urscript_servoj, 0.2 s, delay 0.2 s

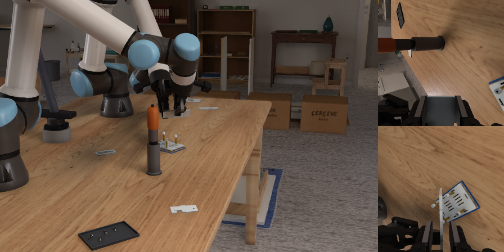R joints 11 12 110 112 53 -17, 482 -51 163, -27 56 -78, 33 -71 -62, 20. L joints 25 17 135 196 59 -117, 431 -32 149, 34 -71 -61, -26 55 -79, 33. Camera 910 -1527 524, -25 93 -27, 97 26 0
servoj([0.1975, 0.2160, 1.9177, 1.9489, 0.9309, -0.3013]) # right
rq_move(195) # right
servoj([0.4296, 0.2915, 2.3495, 3.4151, 1.0373, -2.0498]) # left
rq_move(158) # left

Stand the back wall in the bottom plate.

servoj([0.2117, 0.2303, 1.9322, 1.9920, 0.9269, -0.2827]) # right
servoj([0.4292, 0.2917, 2.3498, 3.4160, 1.0364, -2.0495]) # left
rq_move(185) # left
